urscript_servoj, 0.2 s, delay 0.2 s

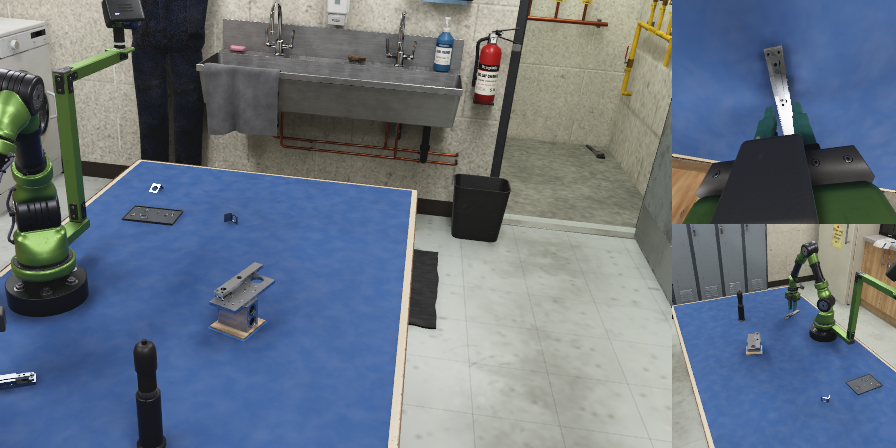R joints 53 19 -29 128 5 42 -133, 57 -315 48, 0 0 -100, 48 -88 0, 26. Camera 770 -1210 832, -10 90 -42, 99 14 6
servoj([0.9334, 0.3401, -0.5074, 2.2290, 0.0861, 0.7316, -2.3250])
rq_move(185)

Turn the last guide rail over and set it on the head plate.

servoj([0.9495, 0.3608, -0.4922, 2.2382, 0.1228, 0.6981, -2.3287])
